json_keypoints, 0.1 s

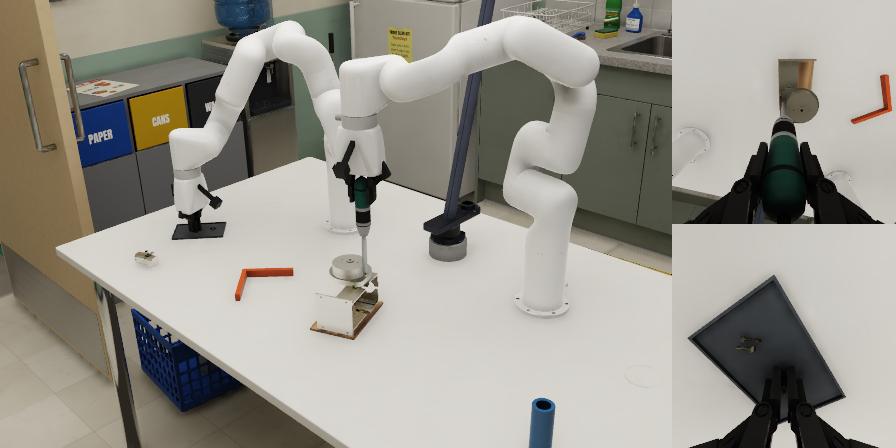R 380 -632 30, 0 0 -100, 96 27 0, 6. L 367 57 312, 0 0 -100, 35 -94 0, 33. Camera 1446 1161 953, -61 -67 -42, -73 69 -5
{"right": {"points": [379.9, -631.9, 149.6, 367.1, -635.4, 29.6, 392.3, -628.4, 29.6]}, "left": {"points": [367.8, 57.1, 432.1, 376.6, 32.3, 312.1, 358.1, 82.0, 312.1]}}

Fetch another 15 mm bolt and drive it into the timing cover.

{"right": {"points": [379.8, -632.0, 148.4, 369.8, -634.8, 28.5, 389.3, -629.4, 28.4]}, "left": {"points": [366.3, 58.2, 427.1, 369.7, 48.7, 307.1, 362.7, 67.4, 307.1]}}
